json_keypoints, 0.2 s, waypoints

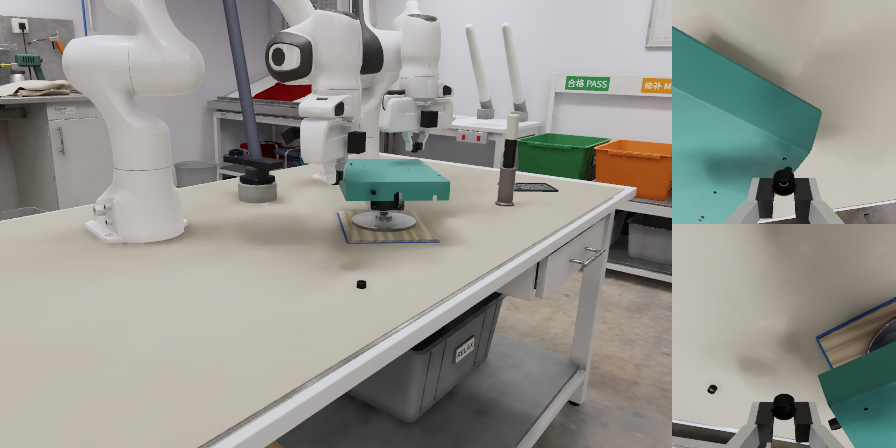R 420 -187 147, 0 0 -100, -26 97 0, 14. L 377 153 165, 0 -1 -100, 26 97 -1, 14. Camera 1067 -962 345, -61 74 -28, 77 64 2
{"right": {"points": [419.3, -186.1, 267.4, 424.3, -203.1, 147.5, 415.4, -169.9, 147.3]}, "left": {"points": [377.4, 153.7, 285.4, 381.9, 169.4, 165.3, 372.9, 136.2, 165.5]}}

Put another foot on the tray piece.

{"right": {"points": [409.1, -146.9, 286.2, 411.6, -155.1, 166.1, 406.5, -135.8, 166.4]}, "left": {"points": [377.3, 153.7, 285.4, 380.0, 162.4, 165.3, 374.8, 143.1, 165.5]}}
